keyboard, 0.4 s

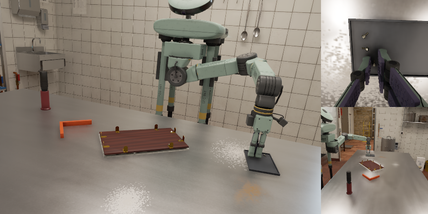R 376 380 788, 0 100 0, -19 0 -98, 11. Base. Camera 403, 2 29 96, 100 -8 0

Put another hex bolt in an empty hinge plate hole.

> f4
